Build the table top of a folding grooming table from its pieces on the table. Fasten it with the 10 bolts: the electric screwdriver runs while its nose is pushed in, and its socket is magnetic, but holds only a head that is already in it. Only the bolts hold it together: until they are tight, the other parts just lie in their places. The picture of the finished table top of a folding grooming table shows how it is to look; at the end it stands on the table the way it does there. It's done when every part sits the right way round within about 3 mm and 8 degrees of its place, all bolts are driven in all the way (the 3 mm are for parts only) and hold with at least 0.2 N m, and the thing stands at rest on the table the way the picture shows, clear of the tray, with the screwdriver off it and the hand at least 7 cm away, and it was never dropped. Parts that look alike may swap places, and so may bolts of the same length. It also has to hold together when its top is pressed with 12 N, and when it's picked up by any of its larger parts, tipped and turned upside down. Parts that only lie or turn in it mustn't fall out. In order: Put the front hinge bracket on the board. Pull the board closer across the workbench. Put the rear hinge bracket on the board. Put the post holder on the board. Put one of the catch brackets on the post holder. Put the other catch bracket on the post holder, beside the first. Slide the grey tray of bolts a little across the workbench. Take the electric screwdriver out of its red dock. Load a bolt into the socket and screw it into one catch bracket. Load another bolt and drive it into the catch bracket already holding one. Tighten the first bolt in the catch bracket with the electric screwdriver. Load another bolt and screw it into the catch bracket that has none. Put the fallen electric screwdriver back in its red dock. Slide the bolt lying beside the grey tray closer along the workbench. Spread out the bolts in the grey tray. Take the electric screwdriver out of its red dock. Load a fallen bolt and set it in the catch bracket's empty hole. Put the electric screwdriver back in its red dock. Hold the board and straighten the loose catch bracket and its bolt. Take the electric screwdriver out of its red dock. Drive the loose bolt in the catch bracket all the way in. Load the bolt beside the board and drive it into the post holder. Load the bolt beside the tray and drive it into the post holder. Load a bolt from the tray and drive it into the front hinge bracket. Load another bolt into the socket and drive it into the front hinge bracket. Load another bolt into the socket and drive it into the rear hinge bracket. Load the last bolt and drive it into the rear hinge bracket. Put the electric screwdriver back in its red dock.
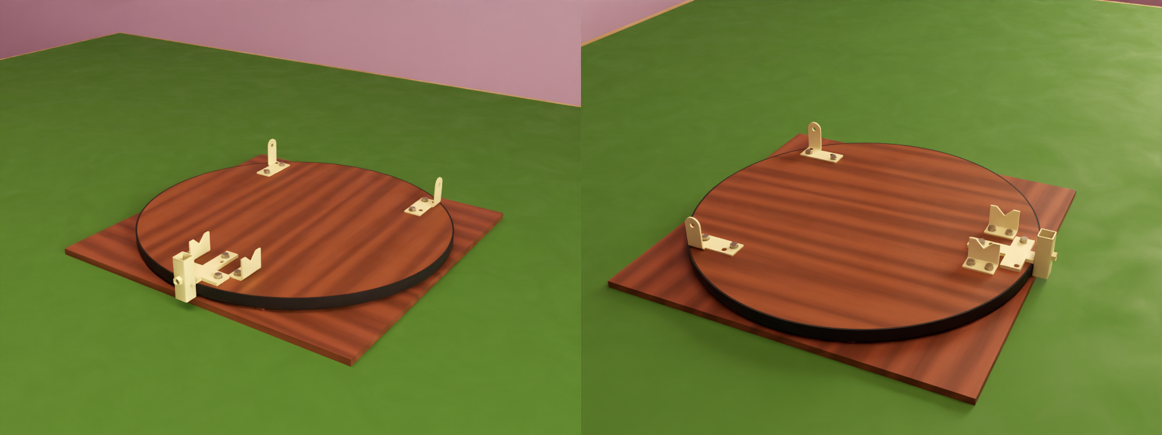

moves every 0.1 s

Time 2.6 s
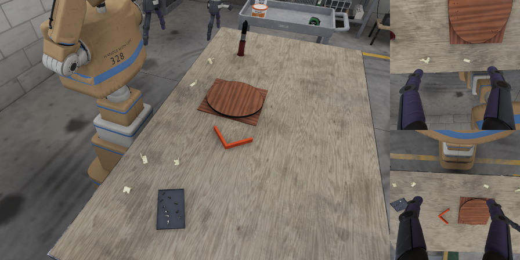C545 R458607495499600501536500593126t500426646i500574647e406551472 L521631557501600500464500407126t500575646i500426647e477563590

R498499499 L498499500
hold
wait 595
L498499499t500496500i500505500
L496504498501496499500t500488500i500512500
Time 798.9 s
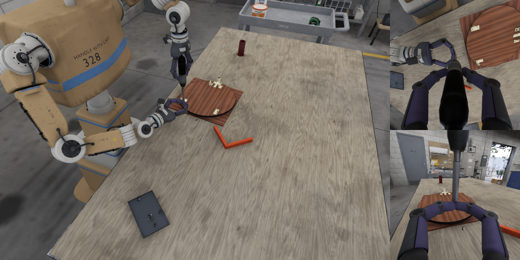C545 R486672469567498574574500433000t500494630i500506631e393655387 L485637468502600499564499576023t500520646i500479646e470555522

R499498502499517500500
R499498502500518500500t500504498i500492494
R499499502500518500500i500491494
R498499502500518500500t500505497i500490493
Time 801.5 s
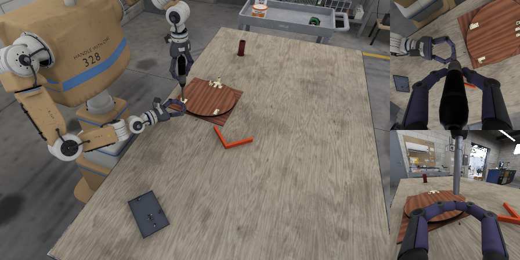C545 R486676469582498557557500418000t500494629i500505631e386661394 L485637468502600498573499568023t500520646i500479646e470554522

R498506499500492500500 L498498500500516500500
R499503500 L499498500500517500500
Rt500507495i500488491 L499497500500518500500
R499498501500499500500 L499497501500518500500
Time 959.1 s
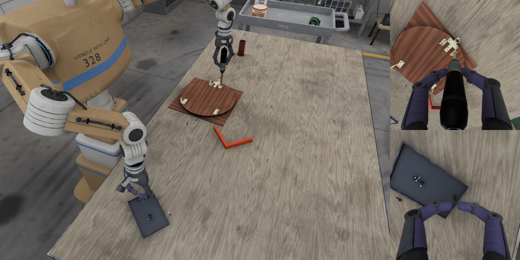C545 R448697368492599487412499547008t500487630i500512630e412594364 L533663536503600494591500541023t500519645i500480646e484577567

L499502500
L498503500
L498503500
L498504501
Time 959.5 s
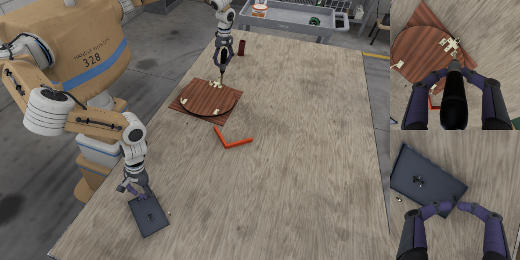C545 R448697368492599487412499547008t500487630i500512630e412594364 L533664536503600494591500541023t500519645i500480646e484578566

L498505501
L499502500
hold
hold
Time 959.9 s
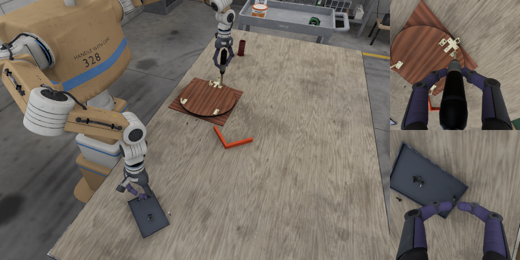C545 R448697368493599487412499547008t500487630i500512630e412594364 L533665536503600494591500541023t500519645i500479646e485578566

L498501501e502507498
hold
L497501501
hold
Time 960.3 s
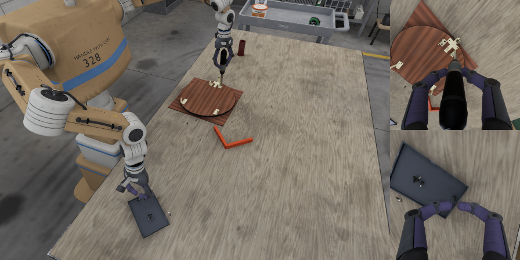C545 R448697368492599487412499547008t500487630i500512630e412594364 L533665536503600494591500541023t500519645i500480646e485580567

L498500500
L499500499
hold
hold
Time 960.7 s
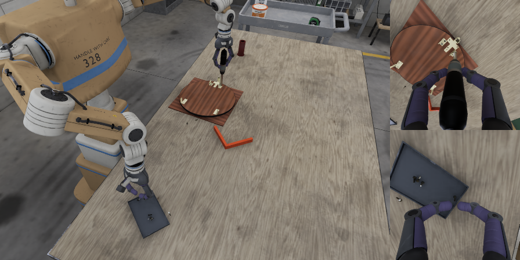C545 R448697368492599487412499547008t500487630i500512630e412594364 L533665536503600494591499541023t500519645i500479646e485580567

L498500501
L498500502
hold
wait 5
L499501500
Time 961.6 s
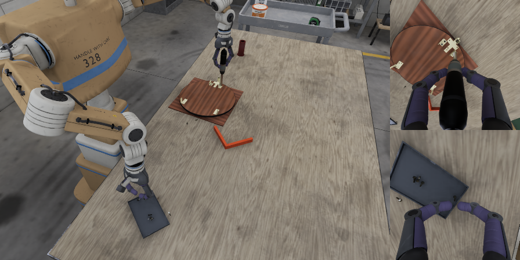C545 R448697368492599487412499547008t500487630i500512630e412594364 L533665536503600494591500541023t500519645i500479646e485580567

L498502501
L498503501
L498504501
L498505501
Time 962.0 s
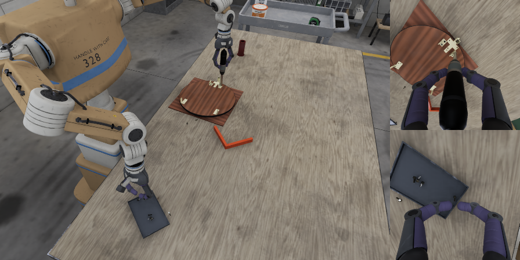C545 R448697368493599487412499547008t500487630i500512630e412594364 L533666536503600494591499541023t500519645i500479646e485580567

L498505502
L498506502
L498507502
hold
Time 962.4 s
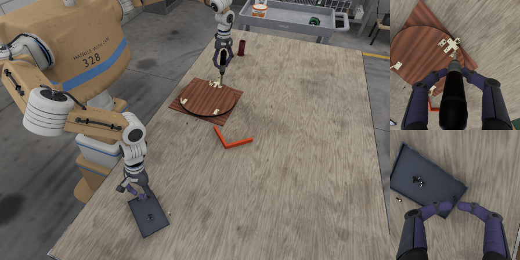C545 R448697368493599487412499547008t500487630i500512630e412594364 L533666536504600493591499541023t500519645i500479646e485580567

hold
hold
L497506502
hold
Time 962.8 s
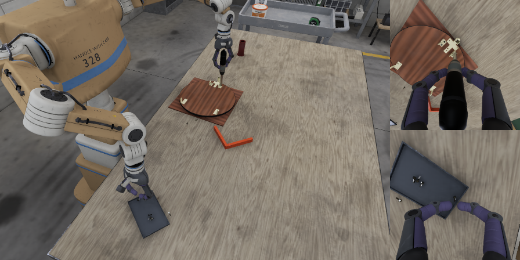C545 R448697368492599487412499547008t500487630i500512630e412594364 L533666536504600493591499541023t500519645i500479646e485581567

hold
hold
hold
hold
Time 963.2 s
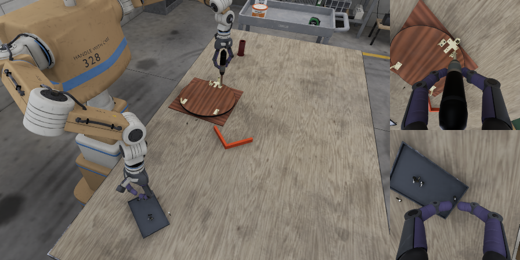C545 R448697368493599487412499547008t500487630i500512630e412594364 L533667536504600493591499541023t500519645i500479646e485581568

hold
hold
hold
hold
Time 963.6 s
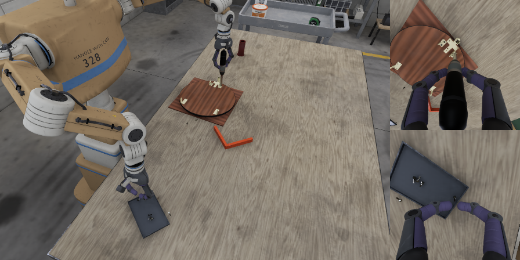C545 R448697368493599487412499547008t500487630i500512630e412594364 L533667536504600493591499541023t500519645i500479646e485581568

hold
hold
hold
hold
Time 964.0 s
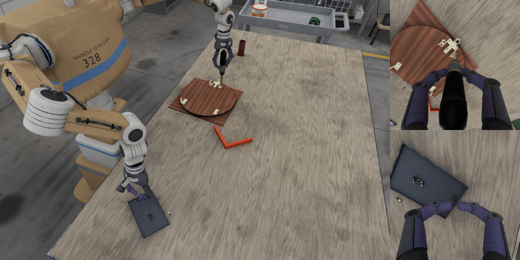C545 R448697368493599487412499547008t500487630i500512630e412594364 L533667536504600493591499541023t500519645i500479646e485581568

hold
hold
hold
hold
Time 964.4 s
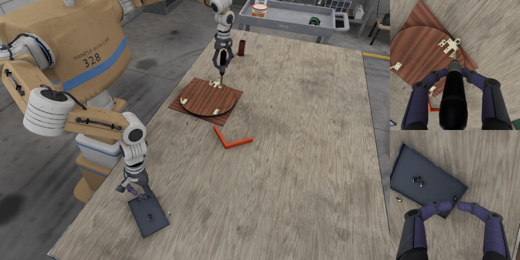C545 R448697368492599487412499547008t500487630i500512630e412594364 L533667536504600493591499541023t500519645i500479646e485581568

hold
Lt500486494i500522489
L498499500
Lt500486494
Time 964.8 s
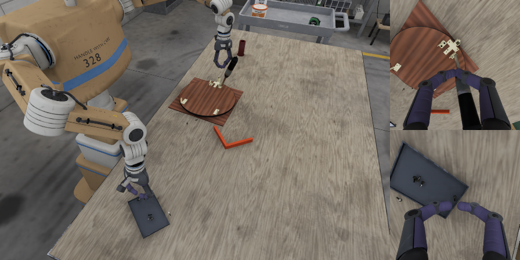C545 R448697368492599487412499547008t500487630i500512630e412594363 L533669537503600494591500541000t500507641i500496641e485581568

Lt500485493i500521489
Li500522488
L499499500t500484492
Lt500483491i500523486
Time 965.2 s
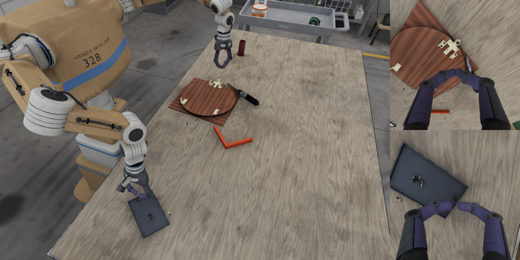C545 R448697368492599487412499547008t500487630i500512630e412594363 L533668537503600494591500541000t500507643i500496642e485581568

hold
Lt500483491i500524486
hold
Lt500491495i500514492
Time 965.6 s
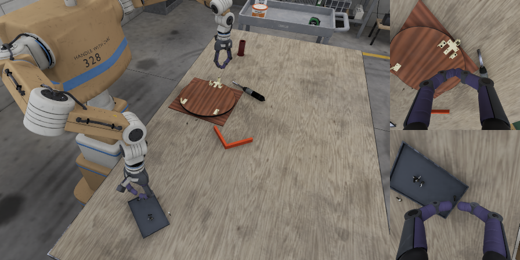C545 R448697368492599487412499547008t500487630i500512630e412594363 L533669537503600494591500541000t500506643i500496643e485581568

Lt500510501i500492501
Lt500523503i500474504
Li500472504
Lt500518502
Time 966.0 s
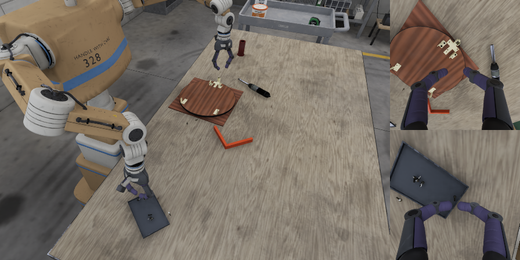C545 R448697368492599487412499547008t500487630i500512630e412594363 L533669537503600494591500541036t500527646i500474646e485581568

Li500489501
Lt500505500
Li500498500
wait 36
L498498501
